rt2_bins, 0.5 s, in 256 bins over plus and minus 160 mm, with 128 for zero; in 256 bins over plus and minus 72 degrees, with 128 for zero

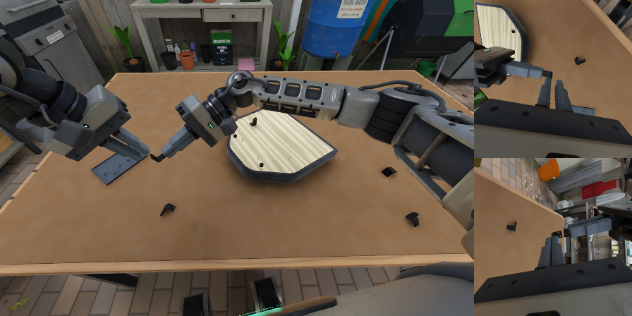R 412 79 186, -31 85 -43, -9 42 90, 1. L 394 129 214, 15 -39 -91, -31 85 -42, 10. Base. Head -11 50. Camera 116 -15 485, 63 -13 -77, -19 -98 0

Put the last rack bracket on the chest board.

0 131 98 130 89 166 89 255 122 138 138 134 135 141 208 128 128 128 128 128
